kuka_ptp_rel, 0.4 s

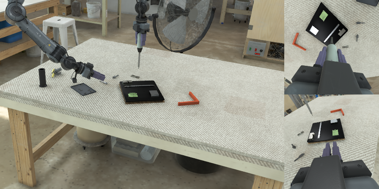R joints 26 31 -80 68 -2 17 34, 443 -37 905, 39 80 -46, 90 -44 -1, 11. L joints 86 38 -116 98 -63 -7 59, 461 223 1073, 0 0 -100, -100 0 0, 35. Torso joints 681. Base. Camera 1841 -1016 1663, -65 61 -45, 66 75 6

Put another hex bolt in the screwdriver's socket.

R: PTP_REL {A1 0.02, A2 -0.05, A3 0.01, A4 -0.05, A5 -0.01, A6 0.01, A7 0.00}
L: PTP_REL {A1 0.19, A2 3.95, A3 -0.56, A4 0.11, A5 0.64, A6 0.15, A7 -3.89}
L: GRIP(0.4)
